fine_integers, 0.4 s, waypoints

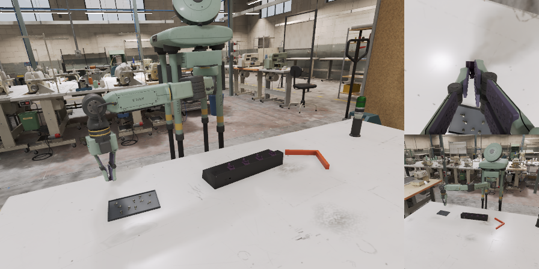R 601 -546 47, 0 0 -100, -23 97 0, 8. Base. Camera 1373 -503 429, -87 35 -34, 39 92 -6
60090,-54650,4665,-3613,31207,-54,779,0,0,0

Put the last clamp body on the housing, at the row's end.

60113,-54597,6974,-3618,31166,2,510,0,-1,0
